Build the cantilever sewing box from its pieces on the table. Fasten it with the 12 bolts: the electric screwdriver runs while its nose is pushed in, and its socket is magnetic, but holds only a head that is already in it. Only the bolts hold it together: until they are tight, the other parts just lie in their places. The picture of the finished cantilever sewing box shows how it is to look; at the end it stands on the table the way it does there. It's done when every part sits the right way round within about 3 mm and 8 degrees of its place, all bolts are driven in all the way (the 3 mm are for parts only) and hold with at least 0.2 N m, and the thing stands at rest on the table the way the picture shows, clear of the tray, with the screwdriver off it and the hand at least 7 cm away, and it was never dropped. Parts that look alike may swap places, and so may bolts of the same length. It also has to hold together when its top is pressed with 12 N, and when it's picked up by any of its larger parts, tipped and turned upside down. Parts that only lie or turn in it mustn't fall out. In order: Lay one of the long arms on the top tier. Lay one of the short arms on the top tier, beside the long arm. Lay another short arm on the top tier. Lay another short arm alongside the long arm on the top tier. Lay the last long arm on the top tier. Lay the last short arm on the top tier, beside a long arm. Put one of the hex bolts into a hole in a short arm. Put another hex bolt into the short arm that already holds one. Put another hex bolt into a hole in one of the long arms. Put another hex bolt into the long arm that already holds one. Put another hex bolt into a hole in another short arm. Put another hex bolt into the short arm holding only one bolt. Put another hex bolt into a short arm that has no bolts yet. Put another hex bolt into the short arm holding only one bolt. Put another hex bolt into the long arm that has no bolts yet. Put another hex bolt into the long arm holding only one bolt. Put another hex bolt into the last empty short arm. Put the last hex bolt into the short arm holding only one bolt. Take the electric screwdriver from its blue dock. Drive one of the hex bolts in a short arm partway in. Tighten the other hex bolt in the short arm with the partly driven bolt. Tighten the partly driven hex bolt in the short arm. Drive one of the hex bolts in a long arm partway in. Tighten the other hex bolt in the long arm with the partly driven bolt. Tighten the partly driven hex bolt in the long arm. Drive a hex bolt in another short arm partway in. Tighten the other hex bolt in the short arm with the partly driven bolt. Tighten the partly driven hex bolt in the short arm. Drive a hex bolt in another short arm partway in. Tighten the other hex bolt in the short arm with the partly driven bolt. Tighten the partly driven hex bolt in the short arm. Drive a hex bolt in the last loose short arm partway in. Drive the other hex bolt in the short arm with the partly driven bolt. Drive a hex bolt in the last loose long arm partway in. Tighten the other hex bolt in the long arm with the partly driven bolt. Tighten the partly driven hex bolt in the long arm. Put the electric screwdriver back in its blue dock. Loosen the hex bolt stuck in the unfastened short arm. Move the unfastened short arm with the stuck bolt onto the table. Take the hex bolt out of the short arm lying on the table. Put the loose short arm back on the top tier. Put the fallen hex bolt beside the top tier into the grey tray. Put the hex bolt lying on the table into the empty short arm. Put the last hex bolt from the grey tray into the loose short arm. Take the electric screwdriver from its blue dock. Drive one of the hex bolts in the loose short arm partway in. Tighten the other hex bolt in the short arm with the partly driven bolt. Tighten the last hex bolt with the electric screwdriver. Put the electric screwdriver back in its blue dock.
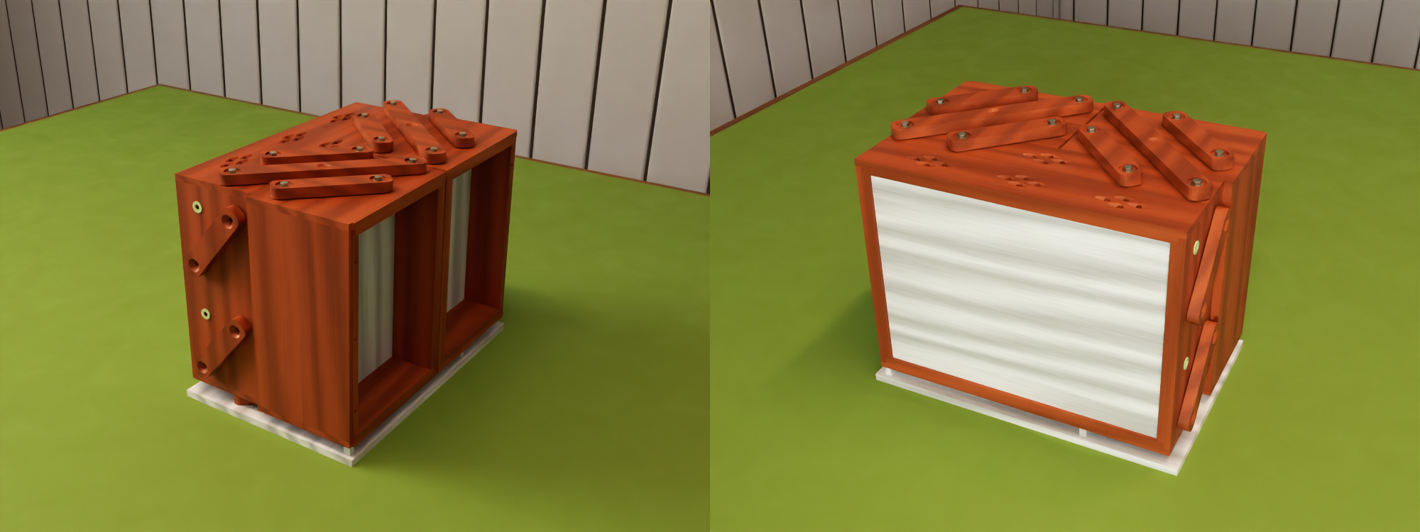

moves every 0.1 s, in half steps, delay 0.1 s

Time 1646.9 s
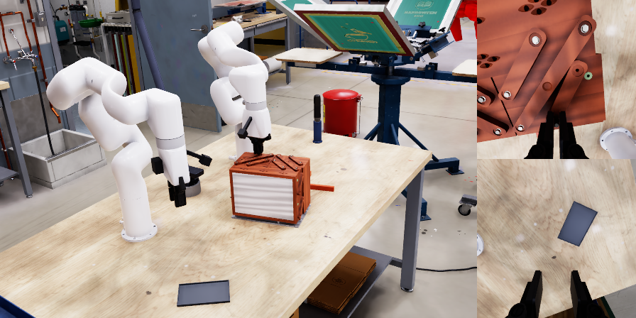C523 R446658557500600499544499410034e369591631 L504673677501600499417501555006e466592775

L500498500500520500500
L500498500500530500500
L500498500500536500500
L500498500500538500500
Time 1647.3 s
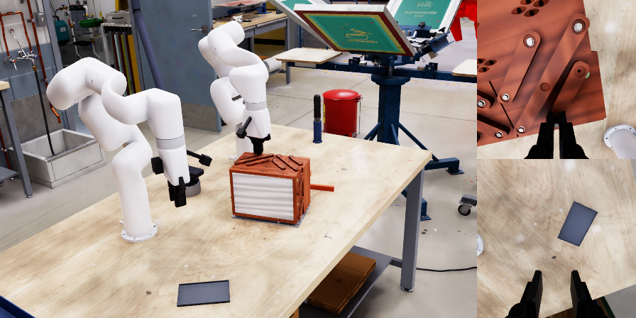C523 R446658557500600499544499410034e369591631 L504673677500600499423501564006e467592775

L500496500500538500500
L500496500500538500500
L500496500500540500500
L500496500500540500500
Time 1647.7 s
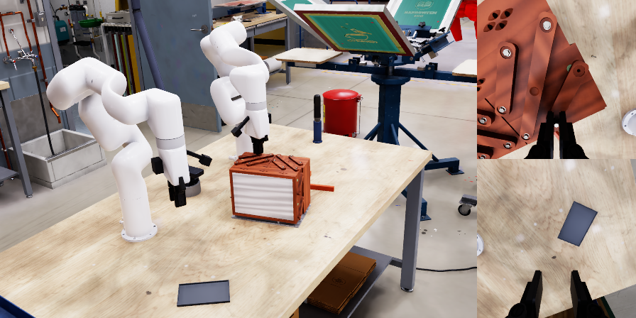C523 R446658557500600499544499410034e369591631 L504673677500600499443501582006e469591776

L500496500500540500500
L500496498500538500500
L500496498500536500500
L500496498500536500500
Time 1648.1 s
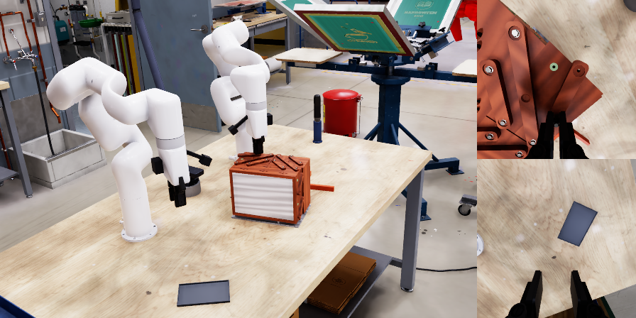C523 R446658557500600499544499410034e369591631 L504673677499600499468501595006e472590776

L502496498498530500500
L502496498498524500500
L500496498498510500500
L500496498500494500500
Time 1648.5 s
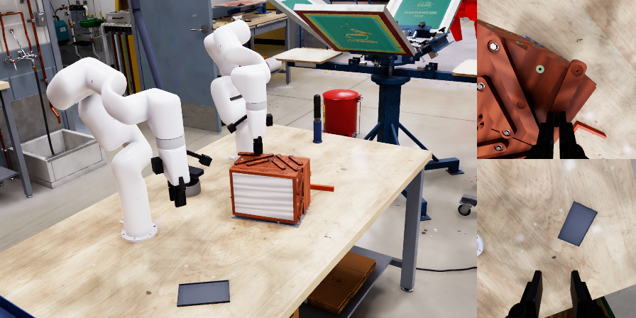C523 R446658557500600499544499410034e369591631 L505673677499600499490501599006e473590776

L500496498500478500500
L500496498500468500500
L500496498498464500500
L500496498498462498500
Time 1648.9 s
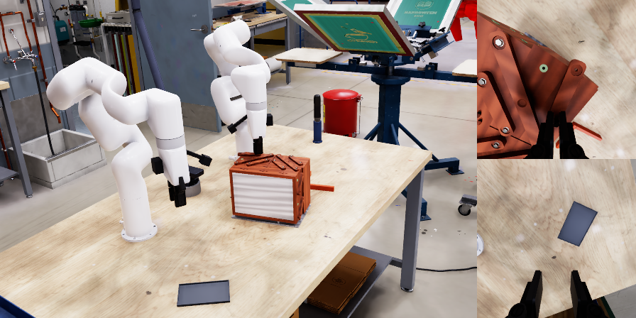C523 R446658557500600499544499410034e369591631 L505673677499600499479501598006e473590776

L500496500500462498500
L500496500500460500500
L500496500500460500500
L500496500500460500500
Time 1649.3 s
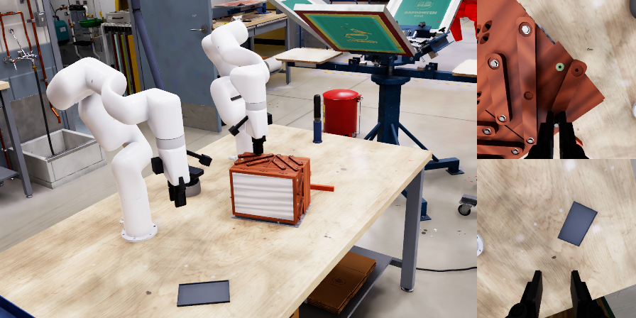C523 R446658557500600499544499410034e369591631 L504673677500600499453501588006e470591776

L500496500500462500500
L500496500500460500500
L500496500500464500500
L500498500500466500500
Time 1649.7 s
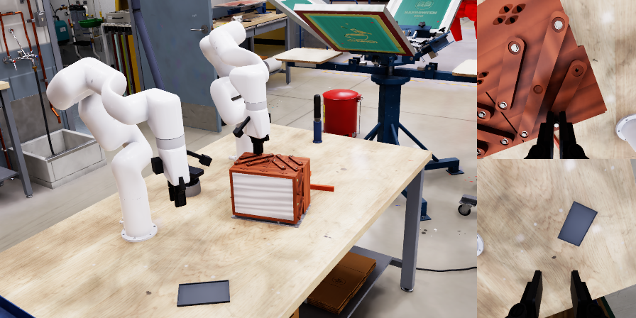C523 R446658557500600499544499410034e369591631 L504673677500600498430501572006e468591775

L500498500500470500500
L500498500500476500500
L500498500500486500500
hold
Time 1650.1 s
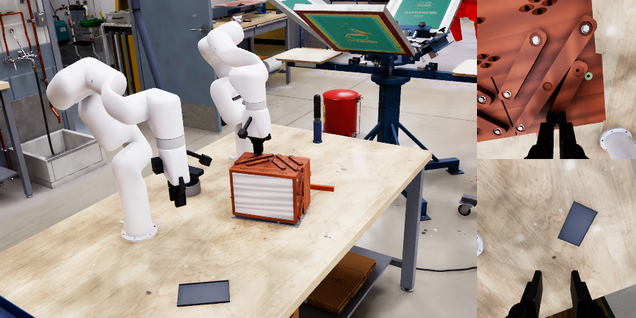C523 R446658557500600499544499410034e369591631 L504673676501600499417501555006e466592775

L500498500500498500500
hold
hold
hold
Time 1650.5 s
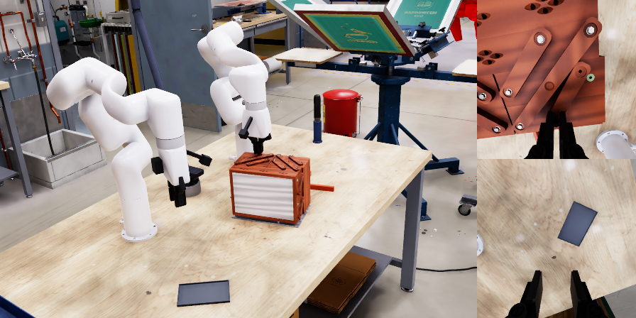C523 R446658557500600499544499410034e369591631 L504673676501600499415501553006e466592775

hold
hold
hold
hold
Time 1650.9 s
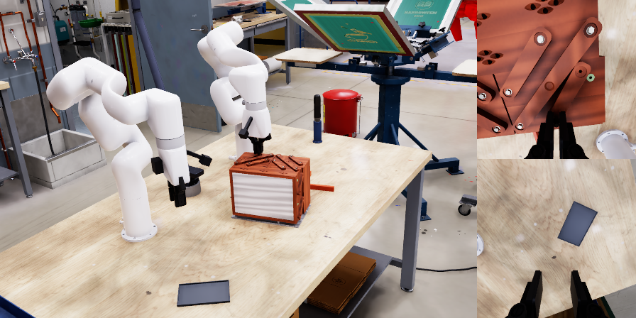C523 R446658557500600499544499410034e369591631 L504673676501600499415501553006e466592775

hold
hold
hold
hold
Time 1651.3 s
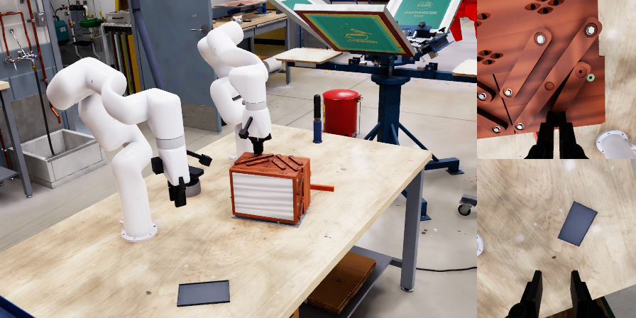C523 R446658557500600499544499410034e369591631 L504673676501600499415501553006e466592775

hold
hold
hold
hold
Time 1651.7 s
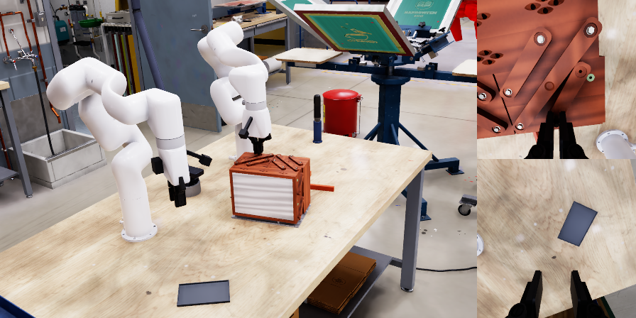C523 R446658557500600499544499410034e369591631 L504673676501600499415501553006e466592775

hold
hold
hold
hold
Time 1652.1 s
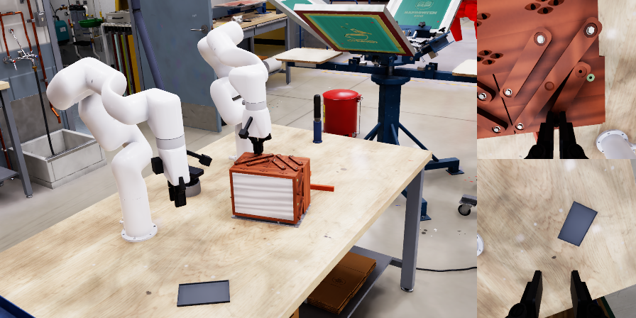C523 R446658557500600499544499410034e369591631 L504673676501600499415501553006e466592775

hold
hold
hold
hold
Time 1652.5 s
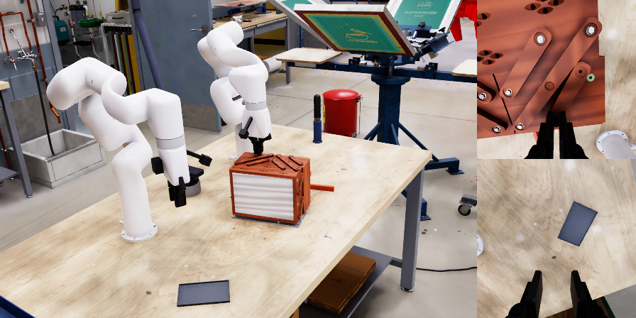C523 R446658557500600499544499410034e369591631 L504673676501600499415501553006e466592775

hold
hold
hold
hold
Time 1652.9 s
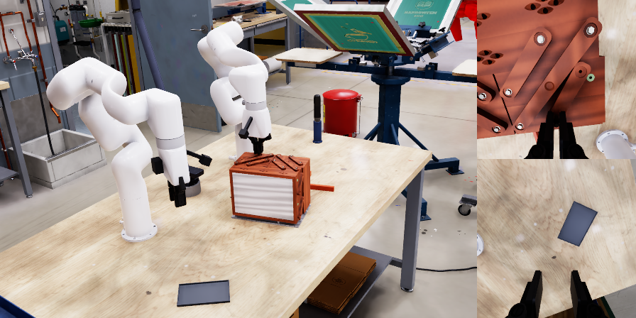C523 R446658557500600499544499410034e369591631 L504673676501600499415501553006e466592775

hold
hold
hold
hold
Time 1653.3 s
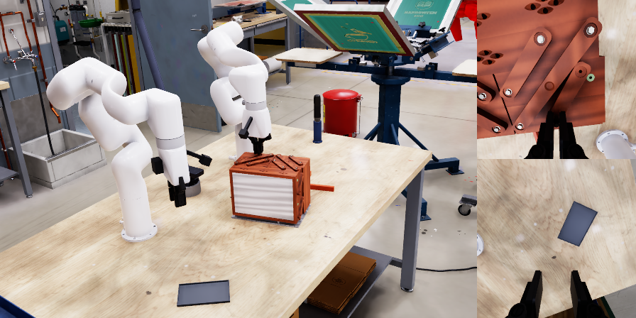C523 R446658557500600499544499410034e369591631 L504673676501600499415501553006e466592775

hold
hold
hold
hold
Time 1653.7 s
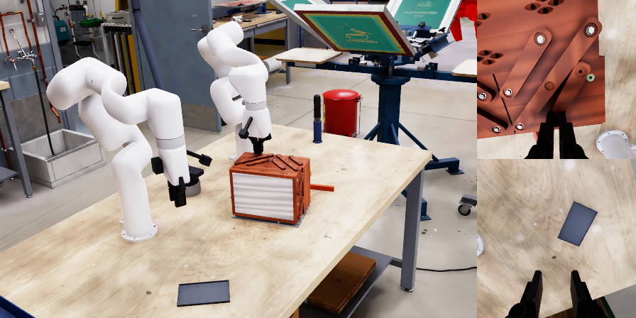C523 R446658557500600499544499410034e369591631 L504673676501600499415501553006e466592775

hold
hold
hold
hold
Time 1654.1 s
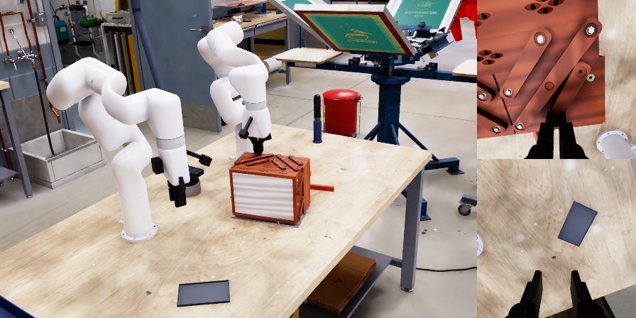C523 R446658557500600499544499410034e369591631 L504673676501600499415501553006e466592775

hold
hold
hold
hold
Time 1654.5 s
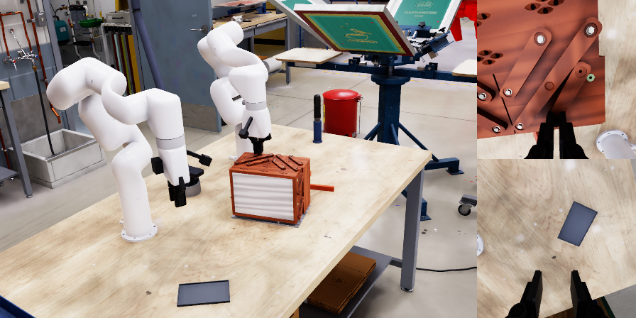C523 R446658557500600499544499410034e369591631 L504673676501600499415501553006e466592775

hold
hold
hold
hold
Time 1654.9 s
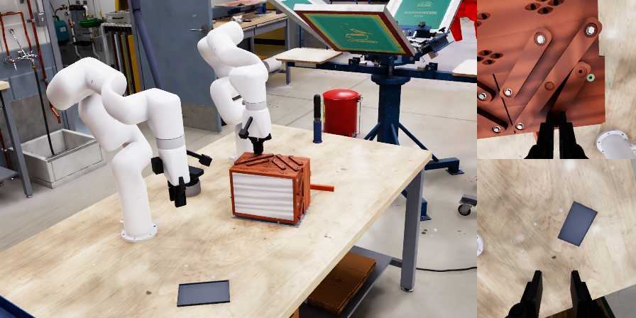C523 R446658557500600499544499410034e369591631 L504673676501600499415501553006e466592775

hold
hold
hold
hold
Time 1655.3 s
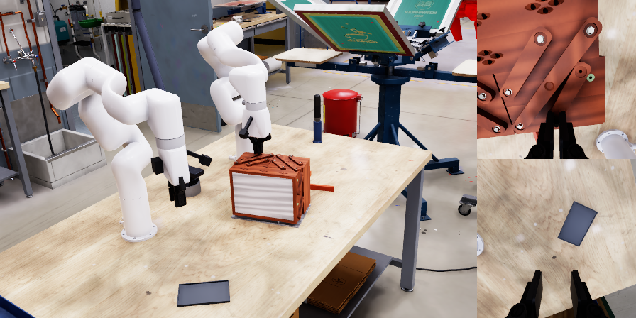C523 R446658557500600499544499410034e369591631 L504673676501600499415501553006e466592775

hold
hold
hold
hold
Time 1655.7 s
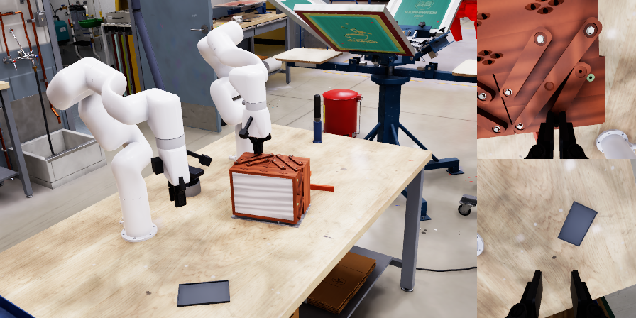C523 R446658557500600499544499410034e369591631 L504673676501600499415501553006e466592775

hold
hold
hold
hold
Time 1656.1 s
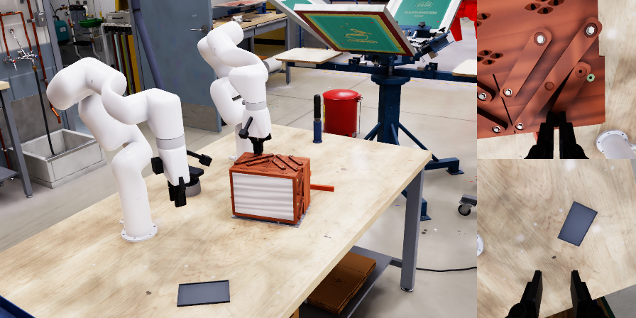C523 R446658557500600499544499410034e369591631 L504673676501600499415501553006e466592775

hold
hold
hold
hold
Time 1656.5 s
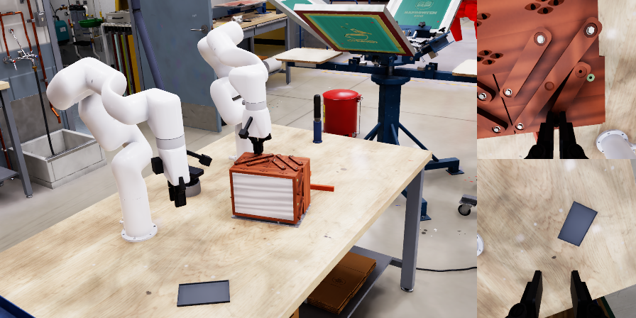C523 R446658557500600499544499410034e369591631 L504673676501600499415501553006e466592775

hold
hold
hold
hold
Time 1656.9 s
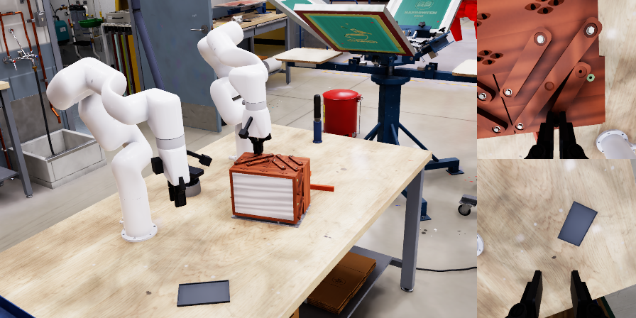C523 R446658557500600499544499410034e369591631 L504673676501600499415501553006e466592775

hold
hold
hold
hold
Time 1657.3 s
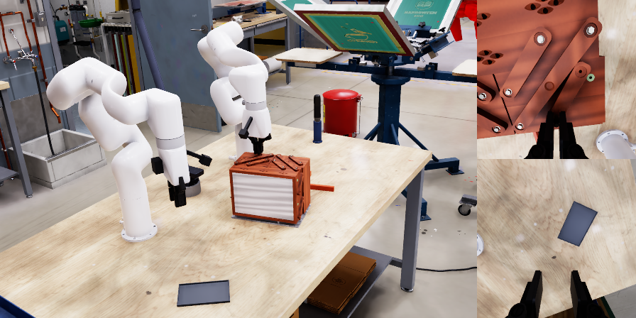C523 R446658557500600499544499410034e369591631 L504673676501600499415501553006e466592775

hold
hold
hold
hold
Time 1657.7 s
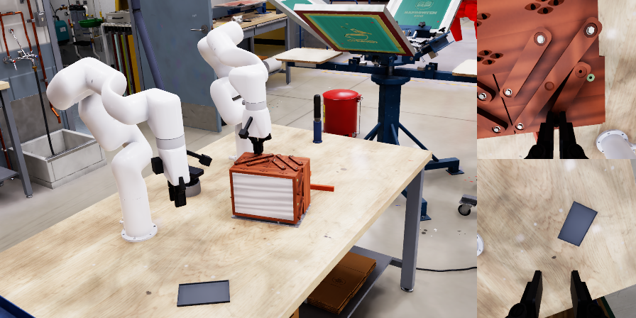C523 R446658557500600499544499410034e369591631 L504673676501600499415501553006e466592775

hold
hold
hold
hold
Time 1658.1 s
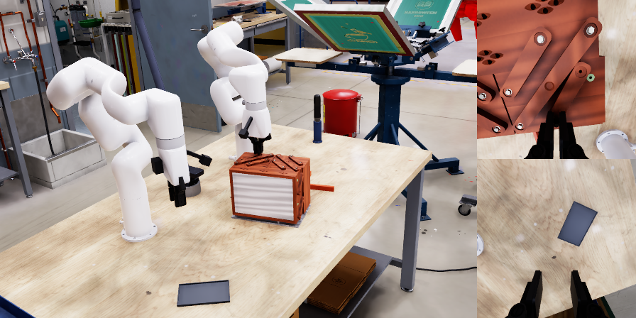C523 R446658557500600499544499410034e369591631 L504673676501600499415501553006e466592775

hold
hold
hold
hold
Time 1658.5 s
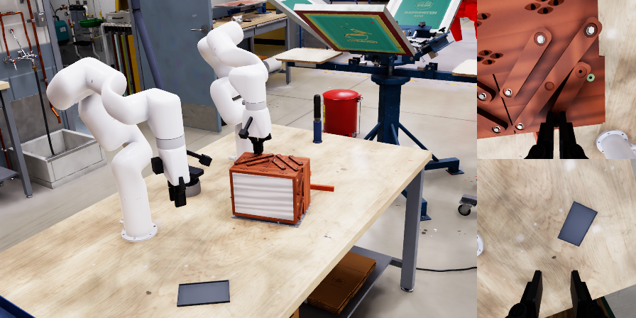C523 R446658557500600499544499410034e369591631 L504673676501600499415501553006e466592775

hold
hold
hold
hold
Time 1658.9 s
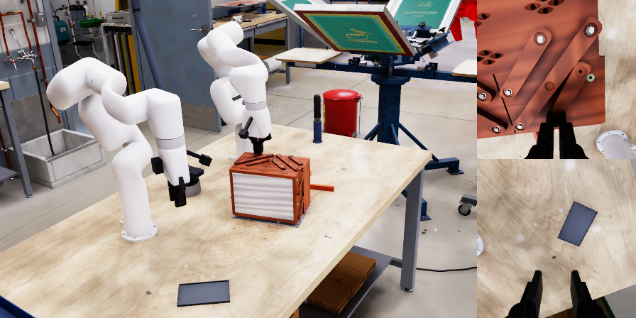C523 R446658557500600499544499410034e369591631 L504673676501600499415501553006e466592775

hold
hold
hold
hold
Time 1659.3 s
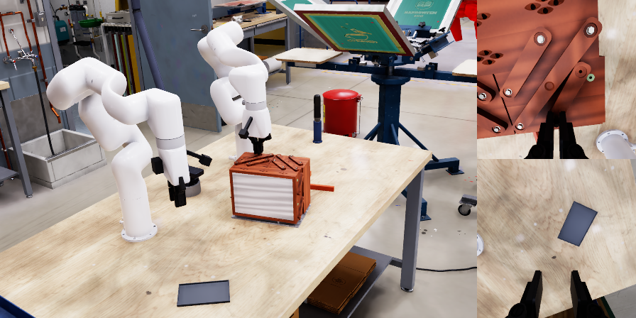C523 R446658557500600499544499410034e369591631 L504673676501600499415501553006e466592775

hold
L500498500500504500500
L500498500500516500500
L500498500500526500500
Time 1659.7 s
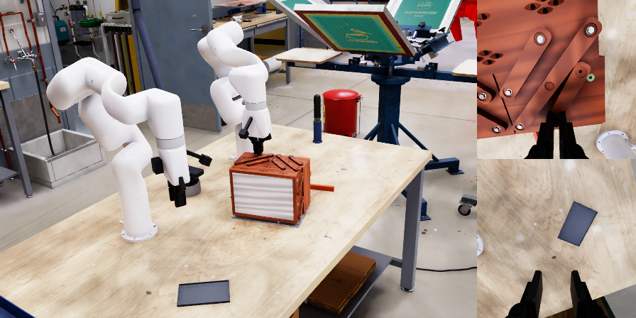C523 R446658557500600499544499410034e369591631 L504673676501600499415501553006e466592775

L500498500500530500500
L500498500500534500500
L500498500500534500500
L500498500500530500500
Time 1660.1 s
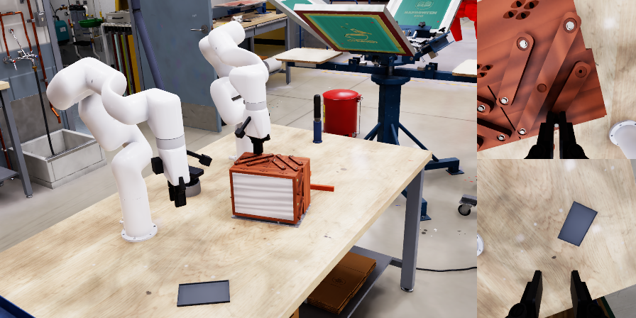C523 R446658557500600499544499410034e369591631 L504673677500600499428501569006e468591775

hold
hold
L500498500500500500500
hold
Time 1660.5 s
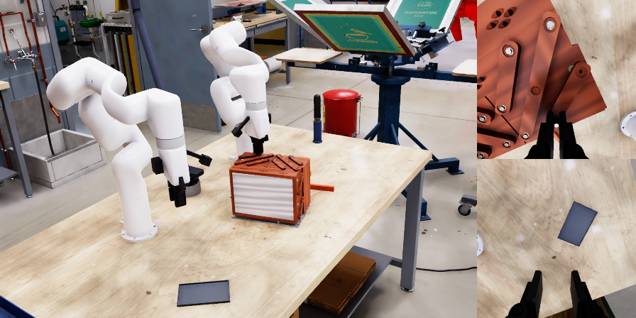C523 R446658557500600499544499410034e369591631 L504673677500600498438501578006e469591775

hold
hold
hold
hold
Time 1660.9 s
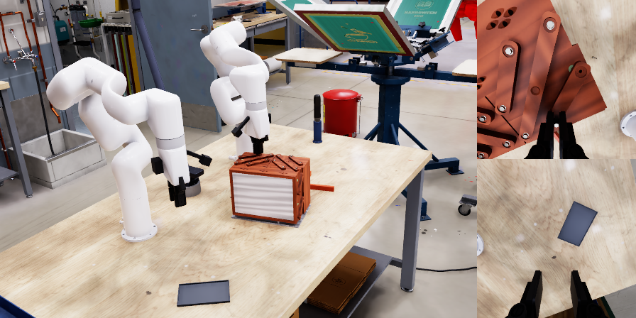C523 R446658557500600499544499410034e369591631 L504673677500600498438501578006e469591775

hold
hold
hold
hold
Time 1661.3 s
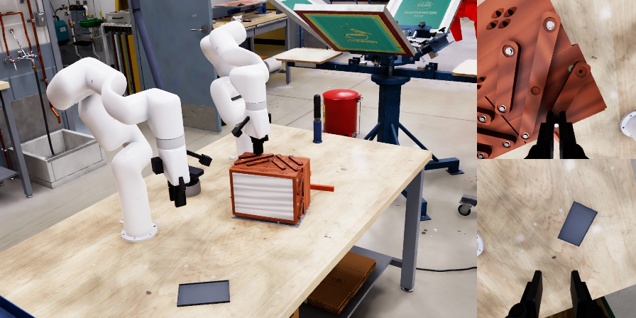C523 R446658557500600499544499410034e369591631 L504673677500600498438501578006e469591775

hold
hold
hold
hold
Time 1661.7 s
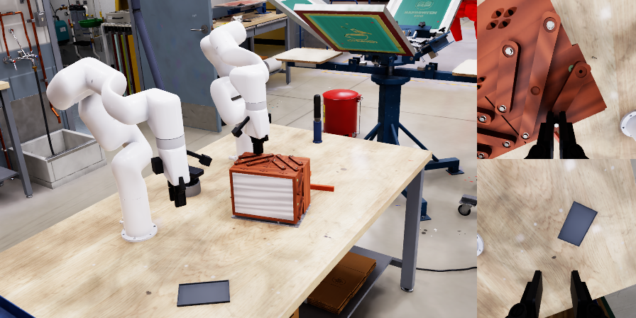C523 R446658557500600499544499410034e369591631 L504673677500600498438501578006e469591775

hold
hold
hold
hold
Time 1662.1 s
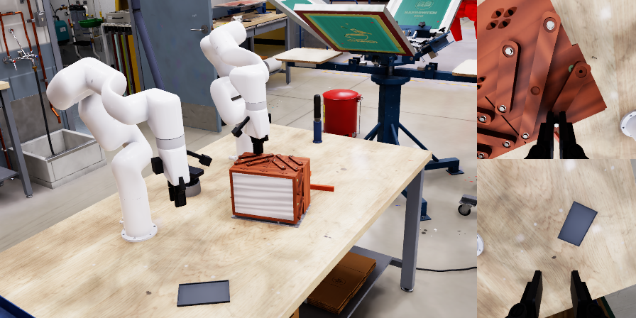C523 R446658557500600499544499410034e369591631 L504673677500600498438501578006e469591775

hold
hold
hold
hold
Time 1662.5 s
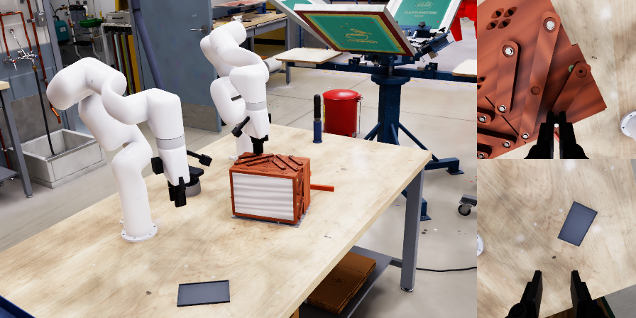C523 R446658557500600499544499410034e369591631 L504673677500600498438501578006e469591775

hold
hold
hold
hold
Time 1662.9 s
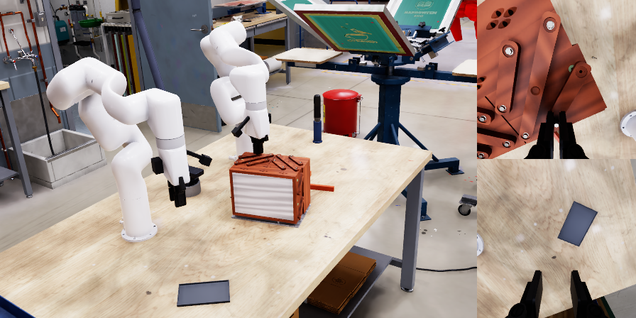C523 R446658557500600499544499410034e369591631 L504673677500600498438501578006e469591775

hold
hold
hold
hold
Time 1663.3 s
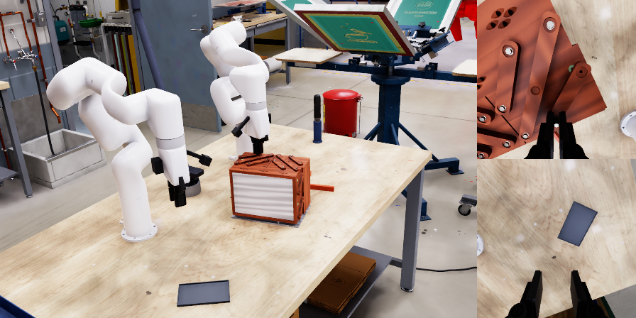C523 R446658557500600499544499410034e369591631 L504673677500600498438501578006e469591775

hold
L500498500500510500500
L500498500500522500500
L500498498500530500500
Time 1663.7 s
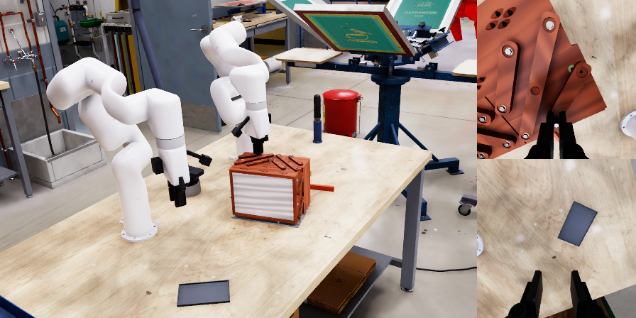C523 R446658557500600499544499410034e369591631 L504673677500600498440501580006e469591776

L500498498500532500500
L500498498500534500500
L500498500500534500500
L500498498498522500500
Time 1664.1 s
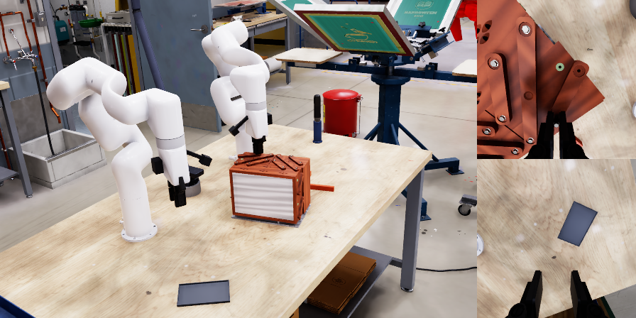C523 R446658557500600499544499410034e369591631 L504673677500600499459501591006e471590776

hold
L500498498500502500500
hold
hold
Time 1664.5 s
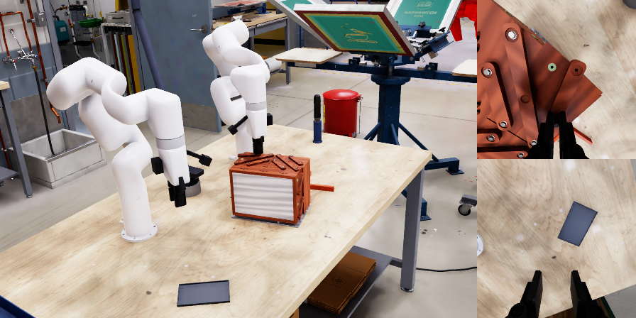C523 R446658557500600499544499410034e369591631 L504673677500600499469501595006e472590776

hold
hold
hold
hold
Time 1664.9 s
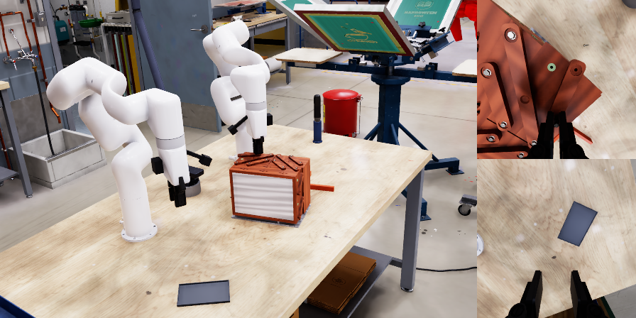C523 R446658557500600499544499410034e369591631 L504673677500600499469501595006e472590776

hold
hold
hold
hold
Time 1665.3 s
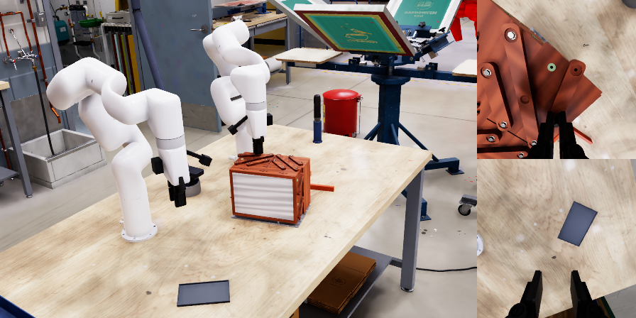C523 R446658557500600499544499410034e369591631 L504673677500600499469501595006e472590776

hold
hold
hold
hold
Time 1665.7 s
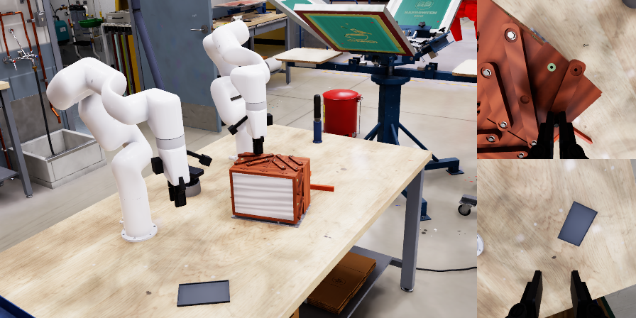C523 R446658557500600499544499410034e369591631 L504673677500600499469501595006e472590776

hold
hold
hold
hold
